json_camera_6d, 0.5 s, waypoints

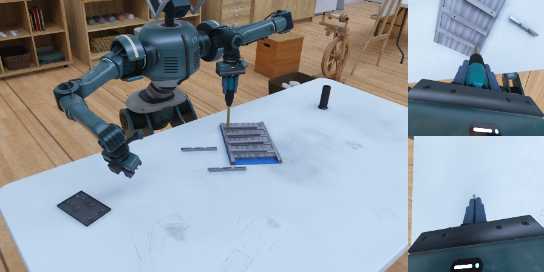R -244 121 1233, 7 55 83, 87 38 -32, 2. L 105 -188 1560, -2 87 50, -95 14 -27, 34. Base. Camera 1575, 3 -86 -50
{"right": {"position": [-0.244, 0.121, 1.233], "rotation": [0.489, -0.745, 0.453, 0.869, 0.375, -0.322], "gripper": 0.002}, "left": {"position": [0.105, -0.188, 1.560], "rotation": [0.302, 0.479, -0.824, -0.953, 0.138, -0.270], "gripper": 0.034}, "base": [0.000, 0.000, 0.000]}

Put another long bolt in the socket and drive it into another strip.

{"right": {"position": [-0.150, 0.070, 1.305], "rotation": [0.349, -0.921, 0.175, 0.928, 0.313, -0.204], "gripper": 0.000}, "left": {"position": [0.105, -0.184, 1.562], "rotation": [0.302, 0.477, -0.825, -0.953, 0.132, -0.273], "gripper": 0.000}, "base": [0.000, 0.000, 0.000]}
